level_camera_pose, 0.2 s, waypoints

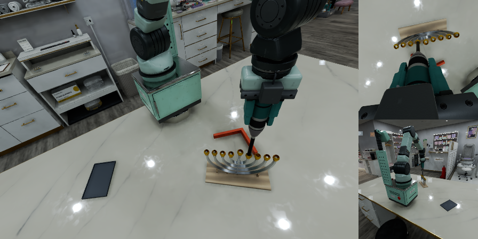R 146 285 279, 0 100 0, -98 0 20, 37. Camera 1330, -10 68 72, 99 15 0
R536571320500600500402500520037

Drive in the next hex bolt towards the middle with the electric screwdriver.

R537571320500600500402500520021
